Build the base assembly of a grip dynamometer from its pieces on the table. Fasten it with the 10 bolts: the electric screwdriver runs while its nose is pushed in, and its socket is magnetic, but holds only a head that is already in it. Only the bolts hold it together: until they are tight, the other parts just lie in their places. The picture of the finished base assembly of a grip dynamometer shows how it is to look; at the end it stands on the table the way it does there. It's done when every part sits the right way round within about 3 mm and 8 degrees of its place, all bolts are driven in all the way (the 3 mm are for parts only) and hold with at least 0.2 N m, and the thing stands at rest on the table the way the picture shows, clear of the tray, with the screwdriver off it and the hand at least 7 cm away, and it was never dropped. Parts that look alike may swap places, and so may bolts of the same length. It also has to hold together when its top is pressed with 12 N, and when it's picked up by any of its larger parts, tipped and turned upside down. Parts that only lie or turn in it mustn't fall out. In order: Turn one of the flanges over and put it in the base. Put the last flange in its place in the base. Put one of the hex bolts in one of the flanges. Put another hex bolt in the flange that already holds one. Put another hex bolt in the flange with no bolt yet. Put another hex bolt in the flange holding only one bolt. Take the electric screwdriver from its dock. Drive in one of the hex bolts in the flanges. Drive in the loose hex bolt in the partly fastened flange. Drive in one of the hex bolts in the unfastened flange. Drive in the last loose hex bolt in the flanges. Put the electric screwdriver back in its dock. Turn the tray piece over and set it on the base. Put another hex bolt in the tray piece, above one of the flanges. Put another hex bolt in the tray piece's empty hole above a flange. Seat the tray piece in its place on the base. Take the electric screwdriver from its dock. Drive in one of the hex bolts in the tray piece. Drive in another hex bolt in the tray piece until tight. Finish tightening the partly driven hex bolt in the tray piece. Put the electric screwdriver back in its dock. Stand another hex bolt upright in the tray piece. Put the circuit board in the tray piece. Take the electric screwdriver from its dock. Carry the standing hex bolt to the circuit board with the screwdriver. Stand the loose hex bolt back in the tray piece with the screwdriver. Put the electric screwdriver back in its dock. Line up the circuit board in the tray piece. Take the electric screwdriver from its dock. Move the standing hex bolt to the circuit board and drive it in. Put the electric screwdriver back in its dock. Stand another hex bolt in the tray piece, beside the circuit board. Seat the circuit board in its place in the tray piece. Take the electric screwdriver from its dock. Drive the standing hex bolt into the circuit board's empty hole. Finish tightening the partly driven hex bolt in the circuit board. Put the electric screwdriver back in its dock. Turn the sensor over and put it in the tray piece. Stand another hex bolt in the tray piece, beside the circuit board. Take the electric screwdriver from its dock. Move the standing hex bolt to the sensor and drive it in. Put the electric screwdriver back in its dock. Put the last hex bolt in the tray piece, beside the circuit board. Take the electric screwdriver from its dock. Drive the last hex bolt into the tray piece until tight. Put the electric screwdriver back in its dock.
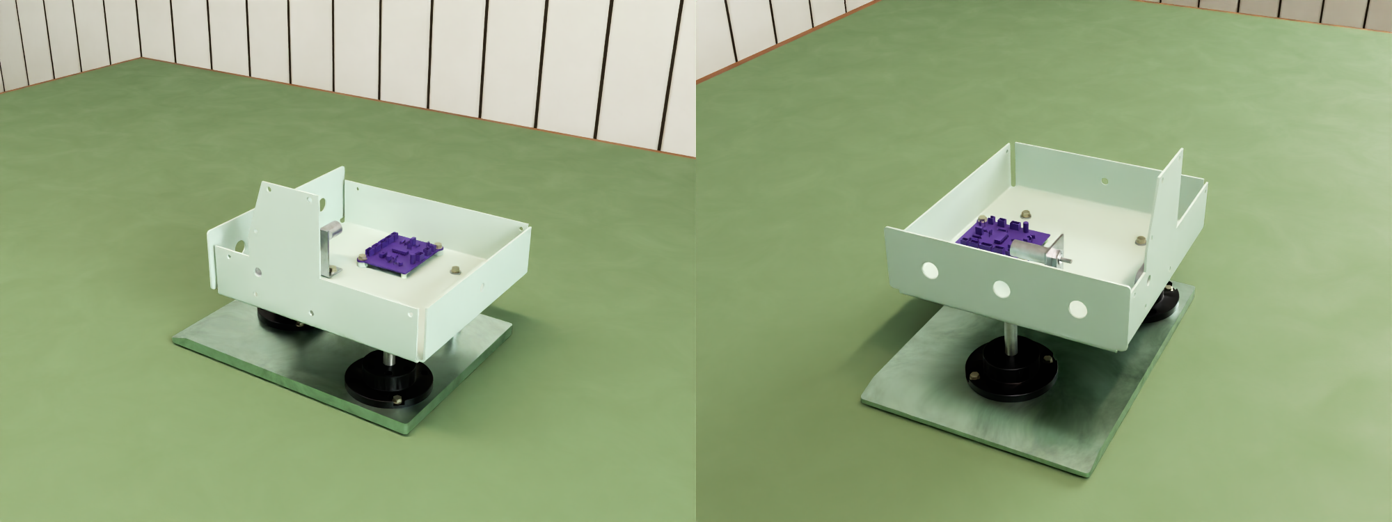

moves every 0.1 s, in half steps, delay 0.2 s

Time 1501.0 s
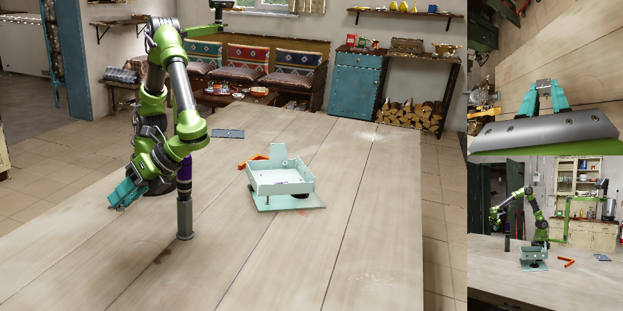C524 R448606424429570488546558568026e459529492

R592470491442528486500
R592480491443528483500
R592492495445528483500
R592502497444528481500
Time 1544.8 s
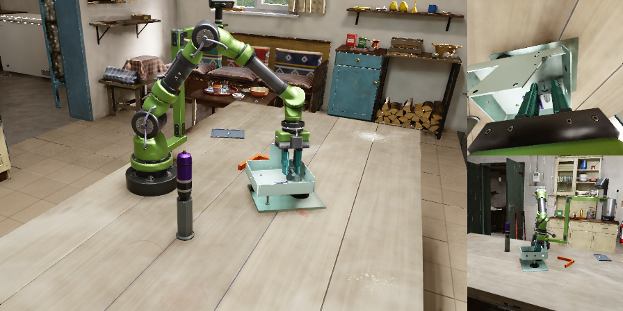C524 R550633511503599483598500518038e483534517

R499476503
R498462505500500500503
R499458507
R498466505
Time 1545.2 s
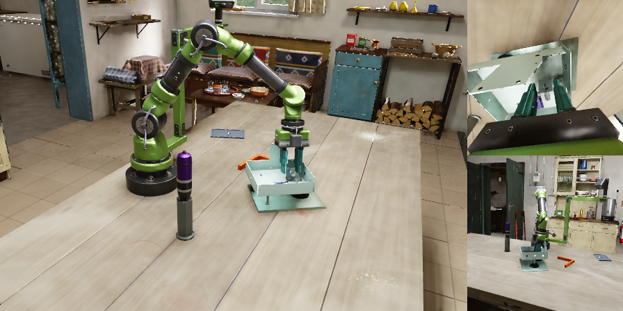C524 R550630511504599483598499518036e481532517

R497482503
hold
hold
hold
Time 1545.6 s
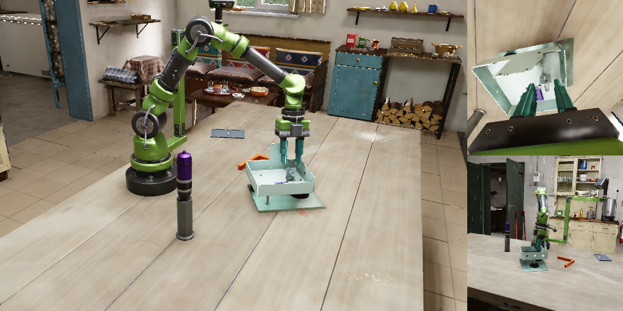C524 R549624512503599483598500518036e479531518

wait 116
R497486503
R496468511503500501500
R488450527506500499500
R476440545509502500500
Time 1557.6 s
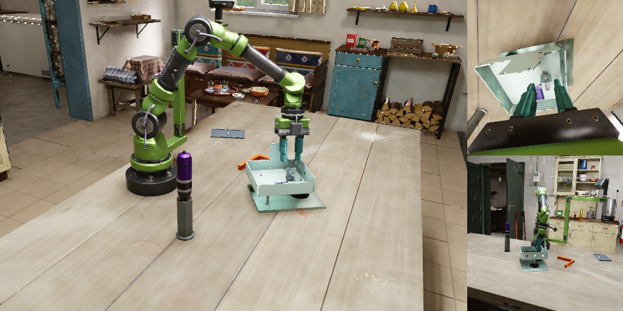C524 R549620513503599485598500518036e477530518

R469432559512502502500
R465426565513502501500
R464424568513502501500
R466424567514502503503
